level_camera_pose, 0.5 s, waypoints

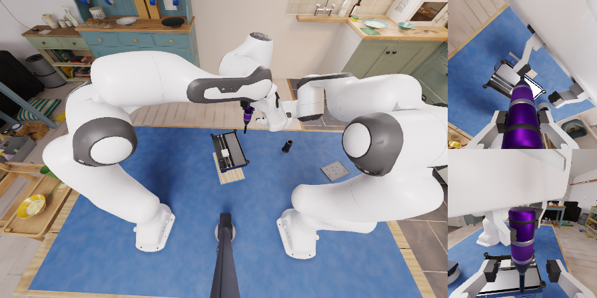R 151 523 542, -99 0 -16, -16 0 99, 62. L 110 486 535, 0 100 0, 81 0 -59, 37. Camera 901, 0 83 55, 100 0 0
R538631385401500484484500599062 L528622384500600500581500441037

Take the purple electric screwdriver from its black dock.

R542631386401500483483500599062 L528621384500600500581500441000
